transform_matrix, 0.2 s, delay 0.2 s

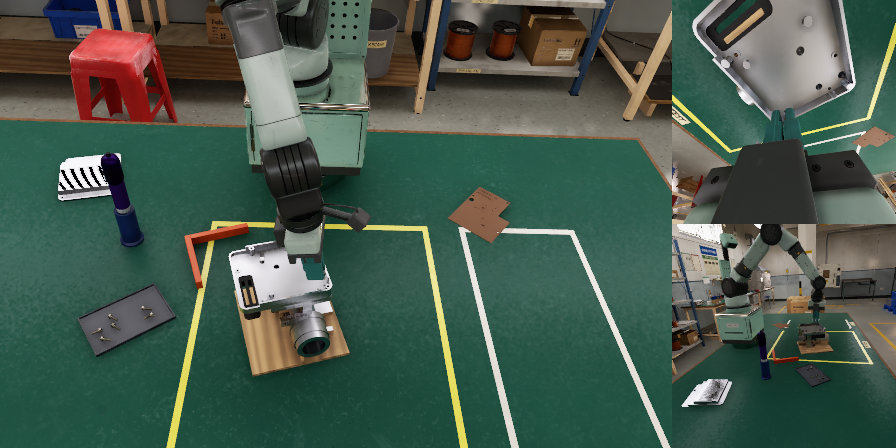R 470 23 161, -4 17 -98, -100 7 6, 7. Camera 1090 14 869, -72 4 -70, 1 100 5
matrix: -0.081 -0.996 -0.043 0.470 -0.983 0.073 0.170 0.023 -0.166 0.056 -0.985 0.161; gripper: 0.007

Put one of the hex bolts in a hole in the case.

matrix: -0.078 -0.996 -0.043 0.470 -0.983 0.070 0.171 0.022 -0.167 0.055 -0.984 0.147; gripper: 0.005
